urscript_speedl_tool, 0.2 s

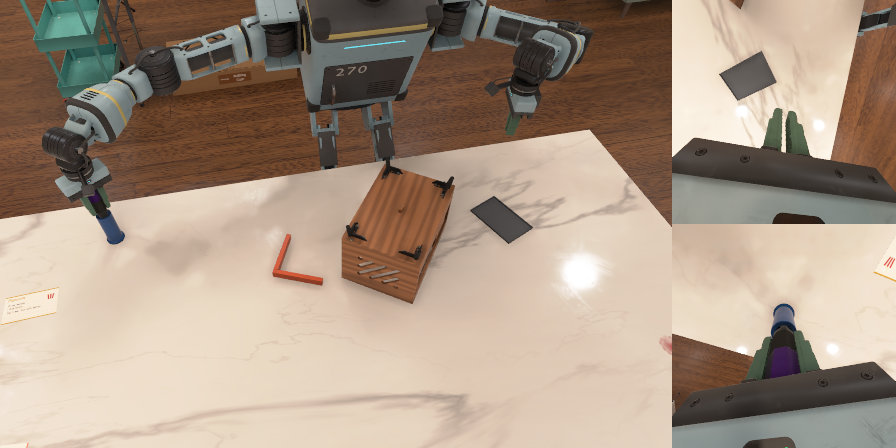R -620 955 873, 0 100 0, -70 0 -72, 29. L 450 843 1039, 0 100 0, 6 0 100, 7. Base. Camera 1082, -1 76 65, 100 1 0

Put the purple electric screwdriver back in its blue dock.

speedl(in_tool([0.000, -0.001, 0.020, 0.00, 0.00, 0.00]), a=5) # right
rq_move(254) # right
speedl(in_tool([0.000, 0.000, 0.000, 0.00, 0.00, 0.00]), a=5) # left
rq_move(235) # left
set_base([0.000, 0.000, 0.00])
